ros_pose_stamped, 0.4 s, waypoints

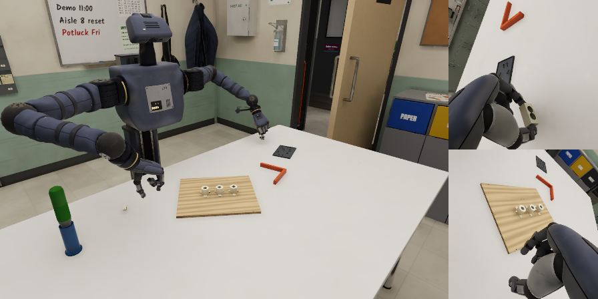R 471 -271 142, 1 0 -100, -1 100 0, 25, tips 15 19 124, 15 74 125, 7 44 74, -10 40 66, -21 39 60. L 243 583 38, 14 23 -96, -84 54 0, 18, tips 15 -23 124, 15 -68 125, 7 -43 64, -10 -40 58, -21 -40 52. Camera 1186 -616 624, -66 63 -41, 69 73 0
right_pose: {position: {x: 0.4712, y: -0.2707, z: 0.1421}, orientation: {x: -0.005, y: 1.000, z: 0.000, w: 0.003}}
right_gripper: {position: 0.0247}
right_thumb: {thumb_x: 0.0152, thumb_y: 0.0193, thumb_z: 0.1241}
right_index: {index_x: 0.0153, index_y: 0.0742, index_z: 0.1254}
right_middle: {middle_x: 0.0066, middle_y: 0.0437, middle_z: 0.0737}
right_ring: {ring_x: -0.0100, ring_y: 0.0402, ring_z: 0.0659}
right_little: {little_x: -0.0215, little_y: 0.0389, little_z: 0.0597}
left_pose: {position: {x: 0.2433, y: 0.5828, z: 0.0382}, orientation: {x: -0.475, y: 0.869, z: 0.066, w: 0.119}}
left_gripper: {position: 0.0182}
left_thumb: {thumb_x: 0.0153, thumb_y: -0.0226, thumb_z: 0.1243}
left_index: {index_x: 0.0151, index_y: -0.0682, index_z: 0.1251}
left_middle: {middle_x: 0.0069, middle_y: -0.0434, middle_z: 0.0645}
left_ring: {ring_x: -0.0096, ring_y: -0.0404, ring_z: 0.0577}
left_little: {little_x: -0.0213, little_y: -0.0403, little_z: 0.0522}

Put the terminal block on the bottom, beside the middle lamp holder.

right_pose: {position: {x: 0.4712, y: -0.2704, z: 0.1423}, orientation: {x: -0.005, y: 1.000, z: 0.000, w: 0.003}}
right_gripper: {position: 0.0249}
right_thumb: {thumb_x: 0.0149, thumb_y: 0.0193, thumb_z: 0.1241}
right_middle: {middle_x: 0.0066, middle_y: 0.0437, middle_z: 0.0734}
right_ring: {ring_x: -0.0100, ring_y: 0.0402, ring_z: 0.0661}
right_little: {little_x: -0.0213, little_y: 0.0389, little_z: 0.0589}
left_pose: {position: {x: 0.2444, y: 0.5832, z: 0.0405}, orientation: {x: -0.475, y: 0.869, z: 0.066, w: 0.119}}
left_gripper: {position: 0.0035}
left_thumb: {thumb_x: 0.0161, thumb_y: -0.0341, thumb_z: 0.1220}
left_index: {index_x: 0.0166, index_y: -0.0568, index_z: 0.1224}
left_middle: {middle_x: 0.0069, middle_y: -0.0439, middle_z: 0.0634}
left_ring: {ring_x: -0.0102, ring_y: -0.0433, ring_z: 0.0557}
left_little: {little_x: -0.0213, little_y: -0.0412, little_z: 0.0513}
